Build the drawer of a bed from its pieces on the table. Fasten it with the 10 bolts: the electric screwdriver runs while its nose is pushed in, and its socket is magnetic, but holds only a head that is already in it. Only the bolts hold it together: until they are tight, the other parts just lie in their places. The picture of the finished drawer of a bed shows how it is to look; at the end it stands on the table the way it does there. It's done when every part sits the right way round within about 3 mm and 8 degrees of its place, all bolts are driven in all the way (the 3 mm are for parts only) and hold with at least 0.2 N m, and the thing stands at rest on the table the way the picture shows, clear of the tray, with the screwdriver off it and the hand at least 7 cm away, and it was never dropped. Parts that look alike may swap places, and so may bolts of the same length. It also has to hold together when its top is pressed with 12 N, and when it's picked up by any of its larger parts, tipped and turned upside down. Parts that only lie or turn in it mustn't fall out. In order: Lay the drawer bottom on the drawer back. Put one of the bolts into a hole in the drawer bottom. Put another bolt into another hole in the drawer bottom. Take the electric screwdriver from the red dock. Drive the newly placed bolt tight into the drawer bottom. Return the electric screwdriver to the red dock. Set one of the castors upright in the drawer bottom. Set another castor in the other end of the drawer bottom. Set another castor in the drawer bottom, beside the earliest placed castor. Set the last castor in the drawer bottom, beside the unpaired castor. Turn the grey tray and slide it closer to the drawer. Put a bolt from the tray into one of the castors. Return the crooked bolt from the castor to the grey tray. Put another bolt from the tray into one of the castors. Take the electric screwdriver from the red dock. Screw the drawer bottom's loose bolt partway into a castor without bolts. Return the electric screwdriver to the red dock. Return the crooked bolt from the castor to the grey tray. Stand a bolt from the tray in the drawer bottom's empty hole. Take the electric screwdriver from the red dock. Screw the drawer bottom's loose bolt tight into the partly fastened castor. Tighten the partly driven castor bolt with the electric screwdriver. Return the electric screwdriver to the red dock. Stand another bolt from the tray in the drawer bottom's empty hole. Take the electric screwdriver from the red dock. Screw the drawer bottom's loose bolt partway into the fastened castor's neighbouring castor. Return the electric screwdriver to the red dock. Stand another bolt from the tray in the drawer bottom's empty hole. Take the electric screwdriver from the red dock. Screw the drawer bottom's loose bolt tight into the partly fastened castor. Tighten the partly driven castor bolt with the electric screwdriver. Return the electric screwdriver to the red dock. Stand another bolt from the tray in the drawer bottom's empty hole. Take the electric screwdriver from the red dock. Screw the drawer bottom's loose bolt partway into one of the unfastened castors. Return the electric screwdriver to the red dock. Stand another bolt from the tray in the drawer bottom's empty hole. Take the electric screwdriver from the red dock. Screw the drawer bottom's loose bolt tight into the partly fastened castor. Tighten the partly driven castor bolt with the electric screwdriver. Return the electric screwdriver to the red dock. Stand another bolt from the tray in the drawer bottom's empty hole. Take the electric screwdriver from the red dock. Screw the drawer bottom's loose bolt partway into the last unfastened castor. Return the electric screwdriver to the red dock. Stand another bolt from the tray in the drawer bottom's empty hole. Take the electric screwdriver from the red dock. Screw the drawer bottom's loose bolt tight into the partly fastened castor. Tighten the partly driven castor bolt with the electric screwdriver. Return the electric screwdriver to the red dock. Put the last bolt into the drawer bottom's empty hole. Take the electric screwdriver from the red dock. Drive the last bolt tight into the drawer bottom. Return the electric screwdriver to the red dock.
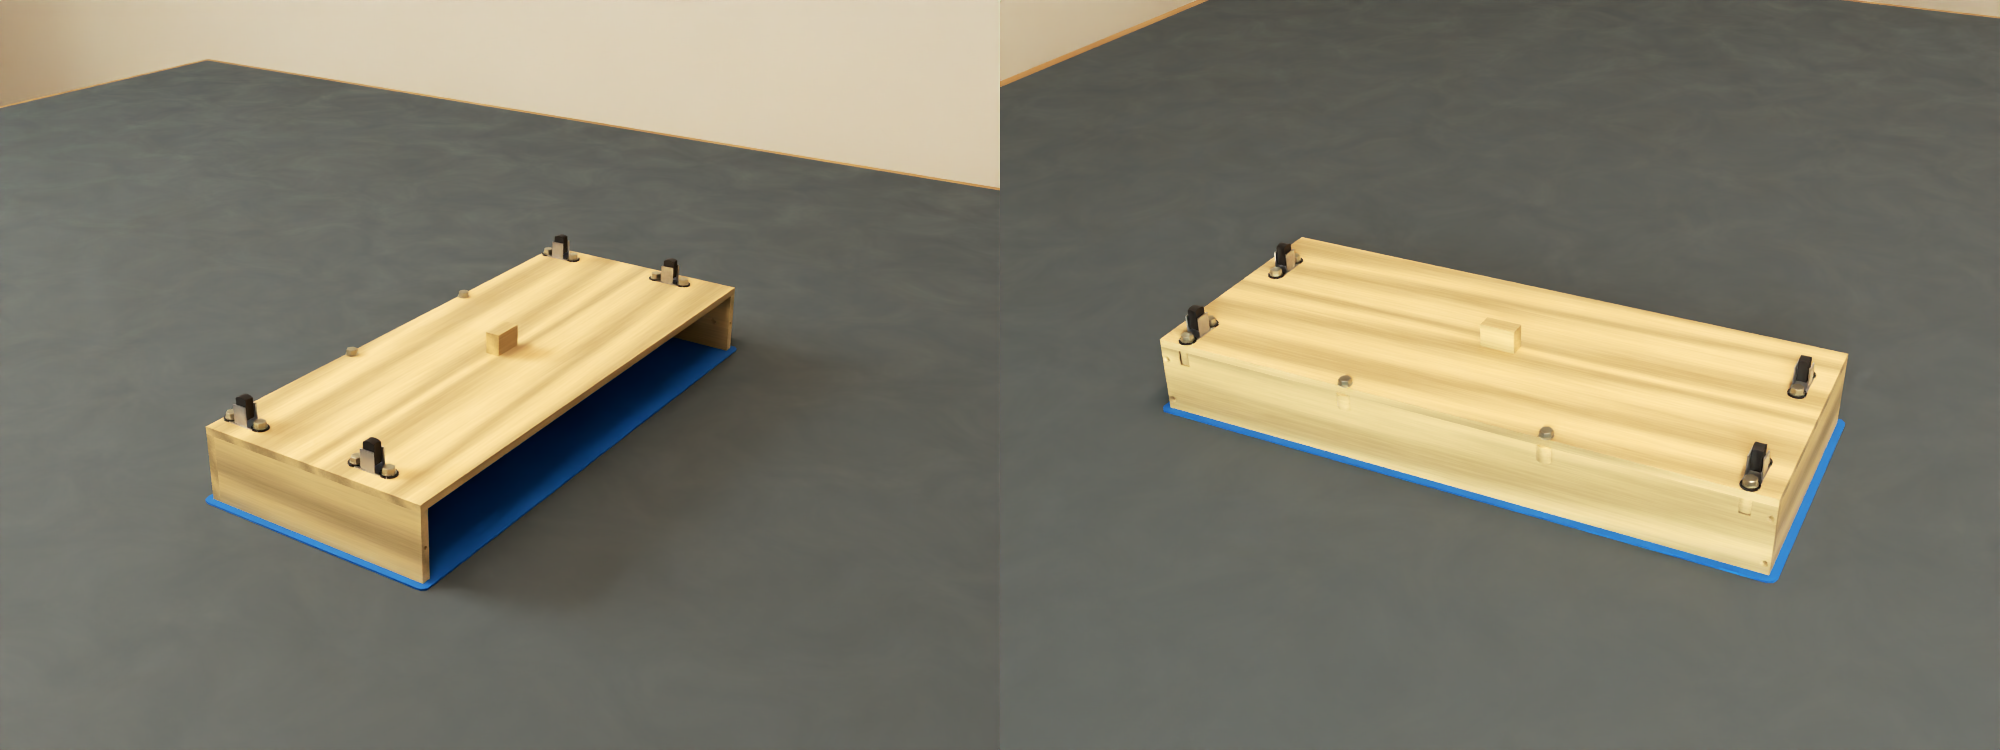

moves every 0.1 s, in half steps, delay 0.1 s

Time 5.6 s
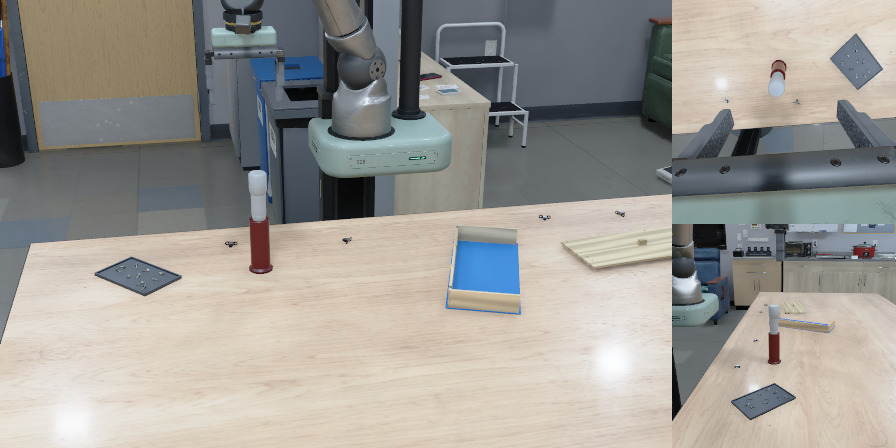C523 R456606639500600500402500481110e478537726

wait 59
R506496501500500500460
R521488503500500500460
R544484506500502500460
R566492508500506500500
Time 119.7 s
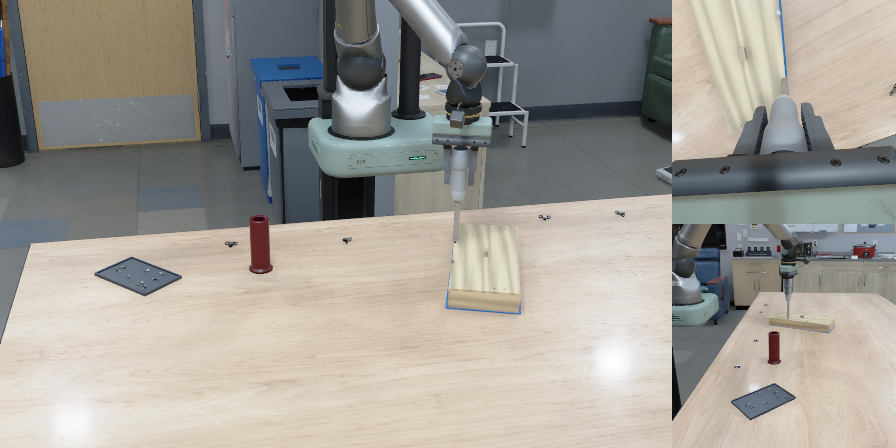C523 R558652654500600500402500517035e506541707

hold
R497508500
hold
R500508500
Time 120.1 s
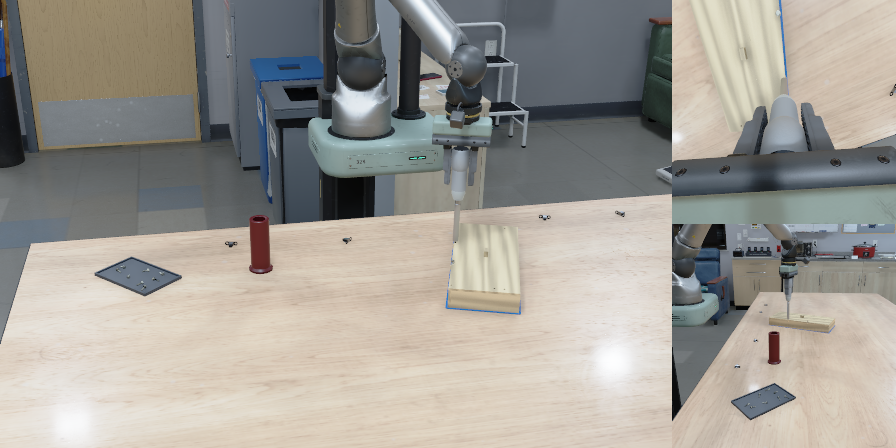C523 R557652654500600500402500517035e505541707

hold
R500508500
hold
hold
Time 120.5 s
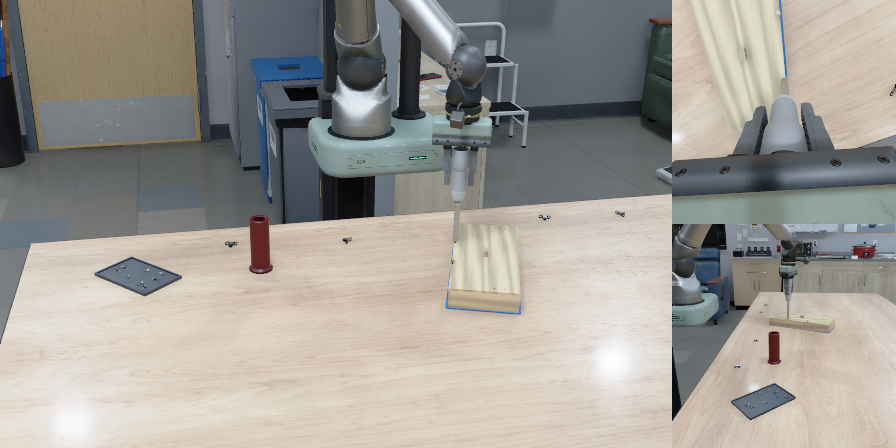C523 R558652654500600500402500517035e505541707

R500508500
hold
R500508500
hold
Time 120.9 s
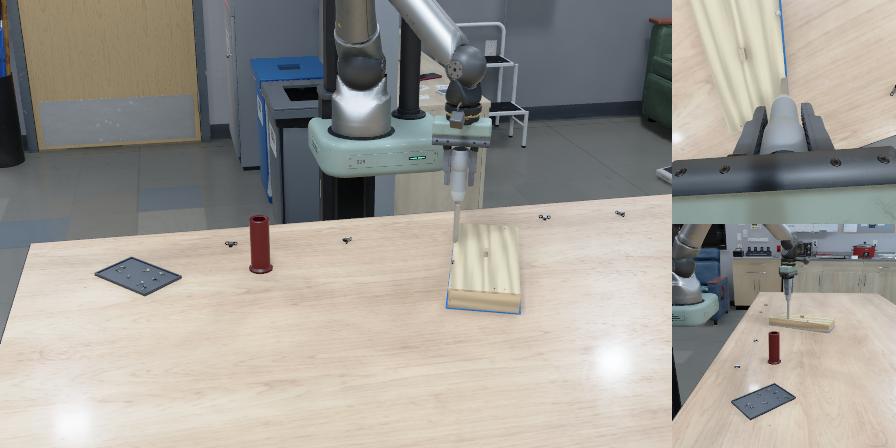C523 R558652654500600499402500517035e506541707

R499510498
hold
hold
hold
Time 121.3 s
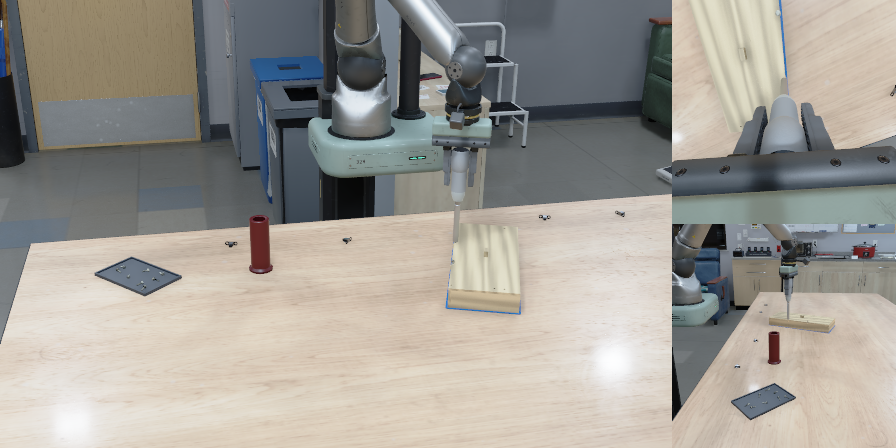C523 R558653654500600500402500517035e505541706

hold
hold
hold
hold
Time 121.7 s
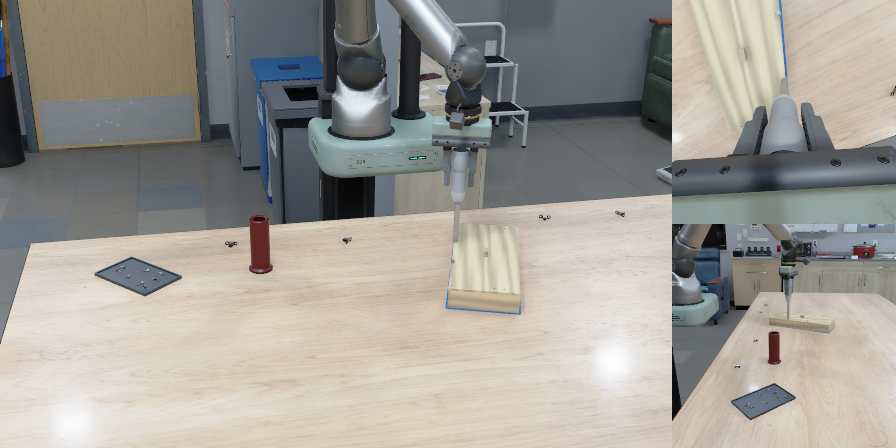C523 R558653654500600500402500517035e505541706

R500506500
R500500500
R499498498
R499500498
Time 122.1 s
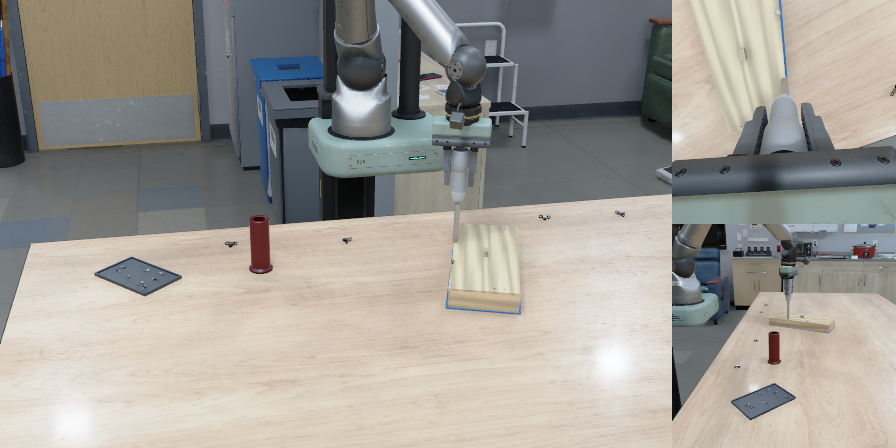C523 R558652654500600500402500517035e505541707

hold
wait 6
R499506498
hold
R499506498
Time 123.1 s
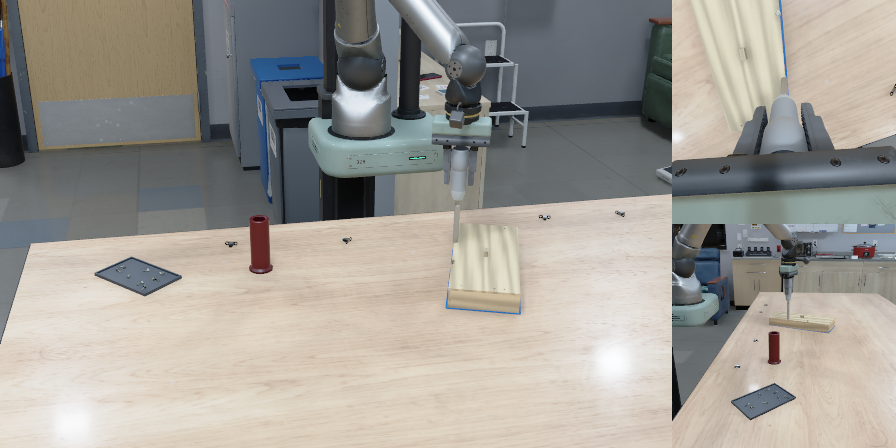C523 R557652654500600500402500517035e505541706

R500506500
hold
R500506500
hold
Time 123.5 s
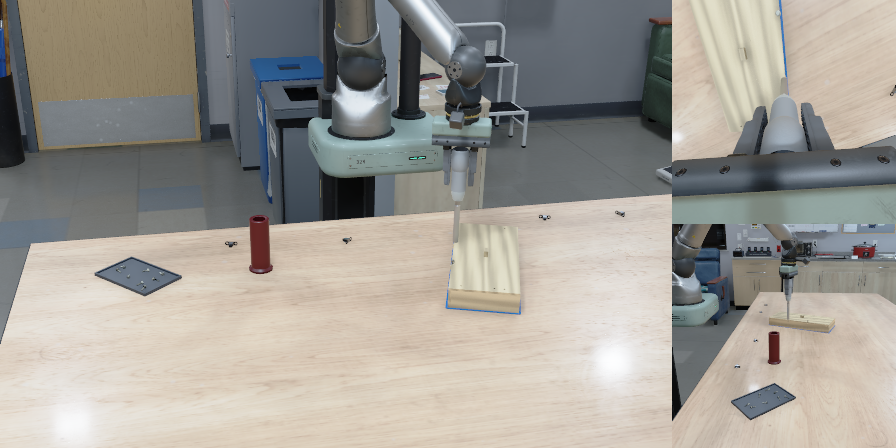C523 R558652654500600500402500517035e506541707

hold
R500506500
hold
hold
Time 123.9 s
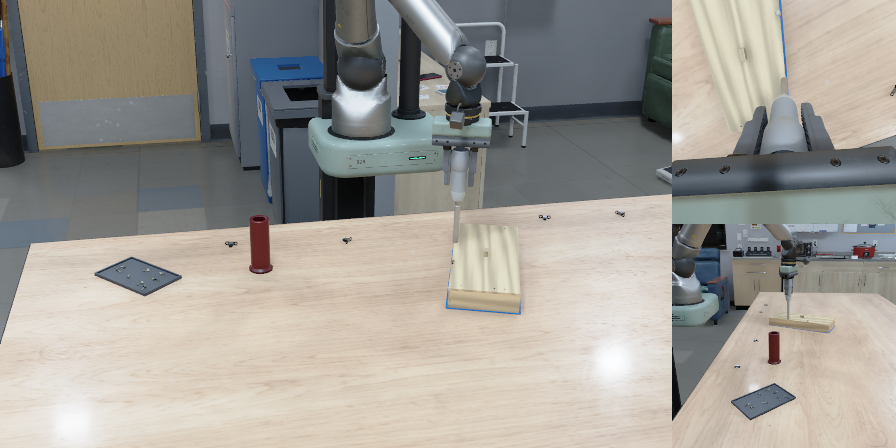C523 R558652654500600500402500517035e506541706

hold
hold
R500506500
hold
